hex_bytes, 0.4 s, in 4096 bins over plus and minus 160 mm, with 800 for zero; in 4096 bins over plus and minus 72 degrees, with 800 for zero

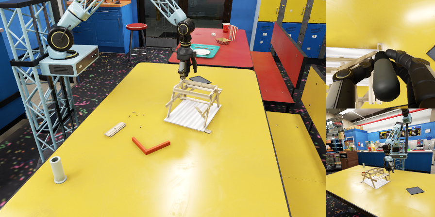R 124 563 1399, 2 100 4, 46 -5 89, 22, tips 0 -21 175, 30 19 177, 0 24 178, -30 95 176. Base. Camera 729, 0 49 87, 100 1 0

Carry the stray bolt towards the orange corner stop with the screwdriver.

8008007D6800800800F49800800800800800800800800800800800800800800800
